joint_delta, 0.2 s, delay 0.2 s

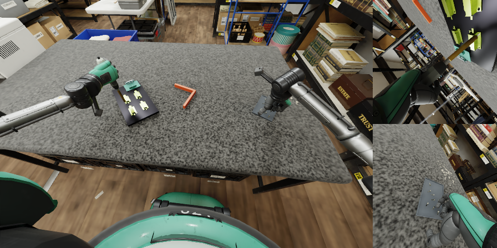R joints 45 45 -42 95 29 -93 80, 547 -301 41, -11 14 -98, 63 -75 -17, 39, tips 15 10 116, 15 84 117, 6 43 74, -10 40 66, -21 39 59. L joints 26 76 -37 111 -22 -34 4, 601 417 189, 75 66 -7, -64 75 15, 0, tips 35 -64 103, 20 -39 66, 6 -38 66, -9 -33 63, -21 -32 61. Torso joints 230. Base. Camera 137 8 508, 55 7 -83, 10 -99 -1

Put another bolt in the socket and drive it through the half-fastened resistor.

R500500500500500500500499t500501499i500500500m500500500r500500500l500500500 L506493498495505502490500t499499499i501492491m499493492r499493490l500492488 B500500500
